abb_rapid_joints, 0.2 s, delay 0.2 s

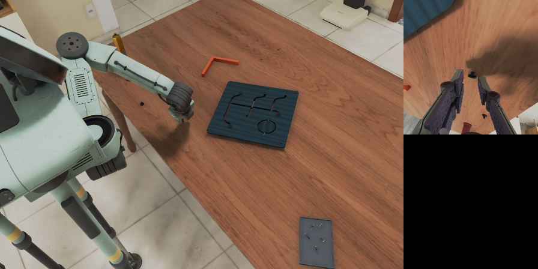R joints -78 115 95 142 -80 -86 15, 571 148 51, 18 43 -88, -96 -13 -26, 24. Torso joints 591. Base. Camera 178 -699 1014, 31 57 -76, 80 -58 -11
MoveAbsJ [-78.4,114.7,94.9,141.5,-80.4,-85.9,14.7], vmax, fine, tool0;
g_MoveTo 24.4;
Set_torso [591.0];
Set_base [0.0,0.0,0.0];

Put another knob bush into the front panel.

MoveAbsJ [-96.5,99.0,84.3,131.5,-97.8,-79.6,54.5], vmax, fine, tool0;
Set_torso [589.0];
Set_base [0.0,0.2,0.0];
